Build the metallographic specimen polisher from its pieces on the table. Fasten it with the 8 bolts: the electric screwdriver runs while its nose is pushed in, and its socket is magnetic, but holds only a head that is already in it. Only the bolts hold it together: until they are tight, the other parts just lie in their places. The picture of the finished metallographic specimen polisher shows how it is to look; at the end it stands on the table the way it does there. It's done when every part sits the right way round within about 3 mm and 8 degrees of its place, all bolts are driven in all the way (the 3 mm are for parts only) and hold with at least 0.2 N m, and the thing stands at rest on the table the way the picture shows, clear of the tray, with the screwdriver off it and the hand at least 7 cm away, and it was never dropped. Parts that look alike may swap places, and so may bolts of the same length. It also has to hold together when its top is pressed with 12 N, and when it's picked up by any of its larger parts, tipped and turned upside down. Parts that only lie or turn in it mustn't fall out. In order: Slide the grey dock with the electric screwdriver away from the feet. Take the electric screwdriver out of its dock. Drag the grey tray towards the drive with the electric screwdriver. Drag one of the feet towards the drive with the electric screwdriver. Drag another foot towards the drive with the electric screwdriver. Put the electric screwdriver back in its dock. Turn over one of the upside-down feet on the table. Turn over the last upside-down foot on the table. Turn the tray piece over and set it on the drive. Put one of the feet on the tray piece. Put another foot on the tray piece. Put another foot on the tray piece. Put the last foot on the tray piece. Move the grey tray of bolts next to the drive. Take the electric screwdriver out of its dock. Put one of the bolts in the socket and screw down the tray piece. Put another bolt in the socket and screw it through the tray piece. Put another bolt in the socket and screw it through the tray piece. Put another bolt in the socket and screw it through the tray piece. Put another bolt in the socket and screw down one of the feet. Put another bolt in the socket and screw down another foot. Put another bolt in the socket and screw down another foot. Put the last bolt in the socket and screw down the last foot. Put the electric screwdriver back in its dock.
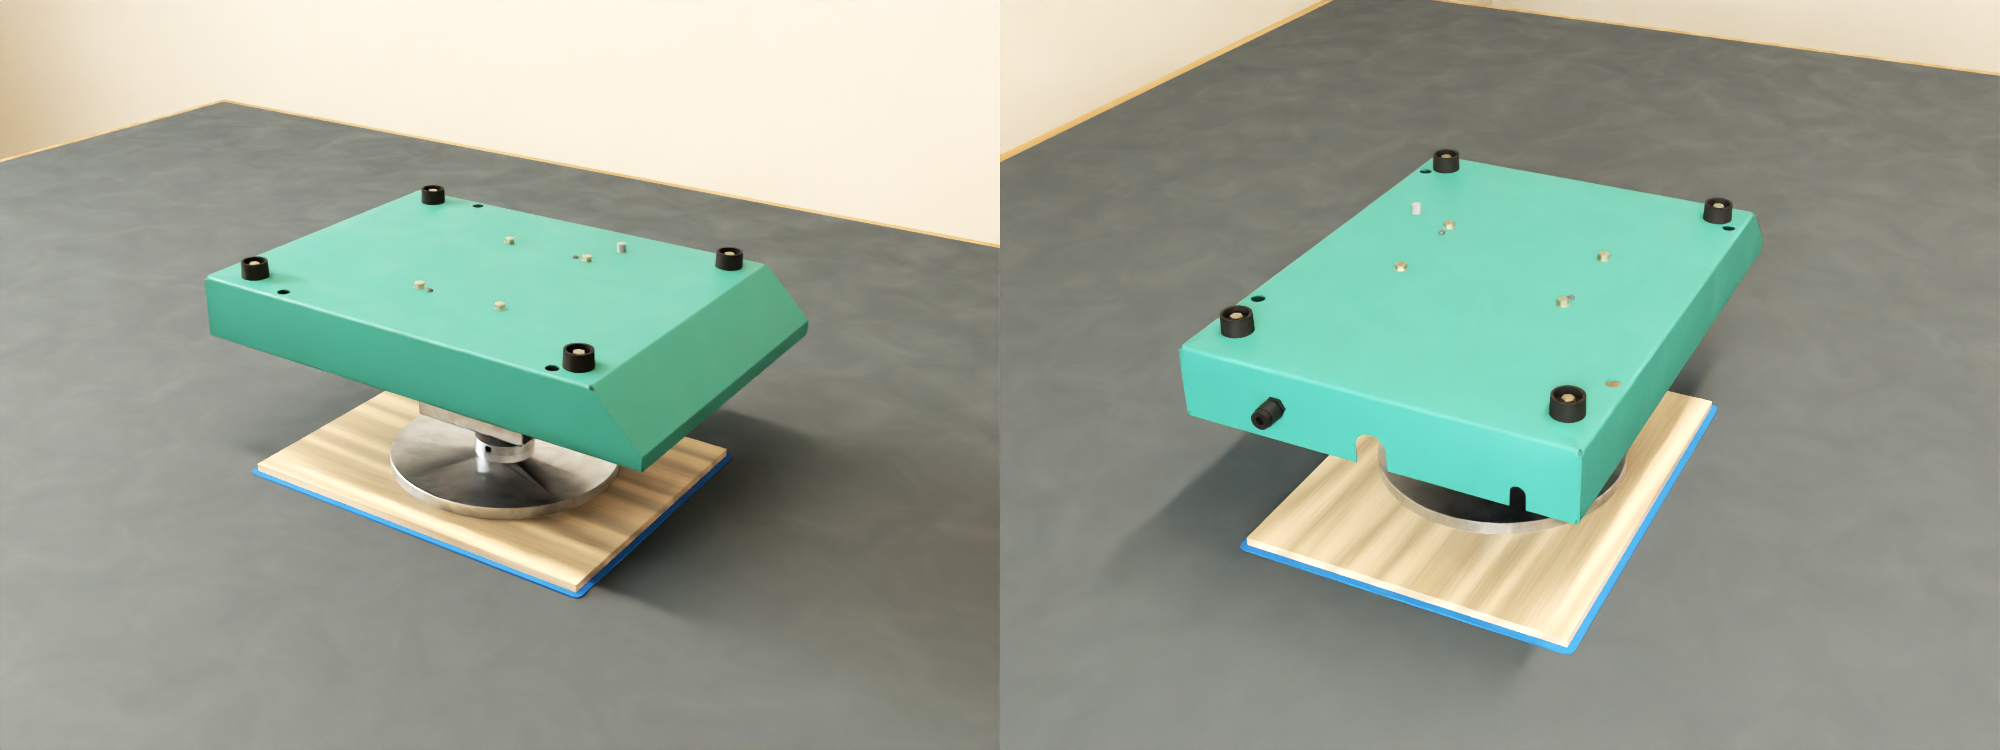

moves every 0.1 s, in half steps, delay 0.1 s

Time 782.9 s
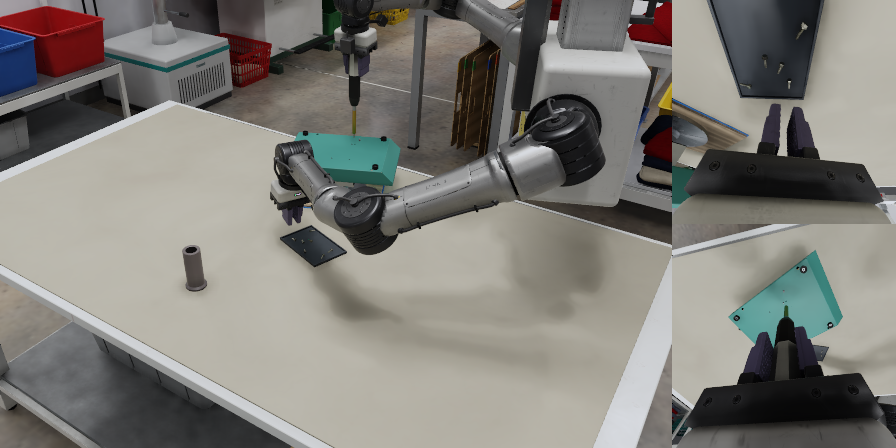C532 R516644659506599509583500444028e581606700 L473713592492599513413499450012e515665514

L499534498502484499500
L501530502
L501518502
hold
hold
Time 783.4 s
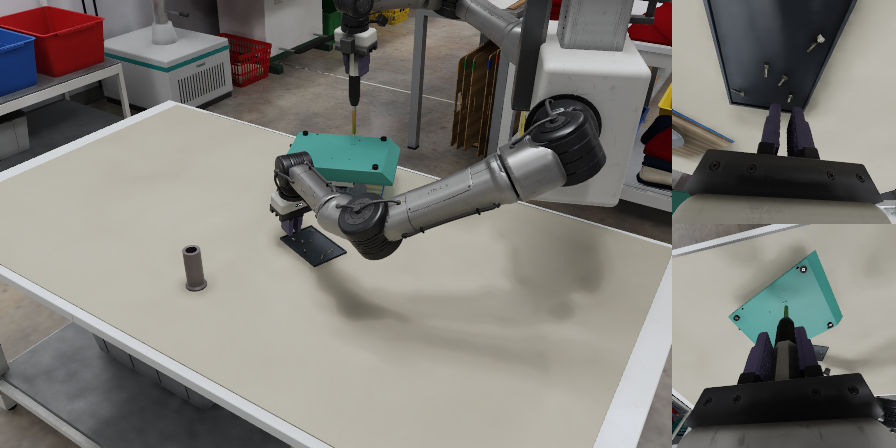C532 R516644659506599509583500444028e581606700 L473720592491599514419501441012e517669515

hold
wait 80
R500500500 L498502501
R501508504 L496508499498496501500
R505518507 L495516498498494501500
R504520505 L496516499500494500500
